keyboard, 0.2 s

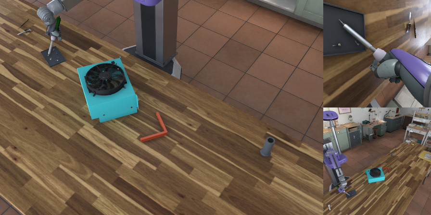R -584 1314 1620, 62 76 21, -76 51 40, 0, tips 35 63 103, 19 32 75, 6 29 74, -8 27 69, -19 29 64. Base. Camera 1344, 0 77 63, 100 0 0

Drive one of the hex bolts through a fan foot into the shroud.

> a1 s5
